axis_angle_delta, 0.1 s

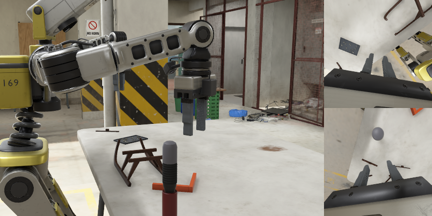R 350 -536 274, 0 1 -100, 80 60 0, 50. L 333 219 291, 0 0 -100, -79 -61 0, 26. Base. Camera 27 -1250 447, 32 93 -16, 95 -32 0

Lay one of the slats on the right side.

right position: -0.5 -5.1 -1.0; rotation: -0.06 0.01 -1.00 8.6; gripper: 4.5
left position: -0.2 3.3 -0.1; rotation: 0.09 0.04 -1.00 5.0
